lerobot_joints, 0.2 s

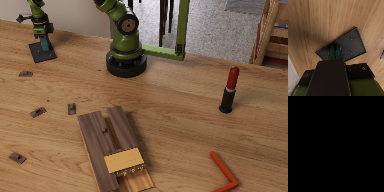R joints 54 38 -44 115 27 49 115, 0 -377 15, 0 0 -100, 94 33 0, 6. Camera 1050 395 856, -70 -21 -68, -29 96 1
{"j1.pos": 54.0, "j2.pos": 38.1, "j3.pos": -43.9, "j4.pos": 115.5, "j5.pos": 26.6, "j6.pos": 49.3, "j7.pos": 115.3, "grip.pos": 7}

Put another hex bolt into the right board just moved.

{"j1.pos": 53.8, "j2.pos": 37.8, "j3.pos": -44.2, "j4.pos": 115.5, "j5.pos": 26.2, "j6.pos": 49.6, "j7.pos": 115.4, "grip.pos": 0}
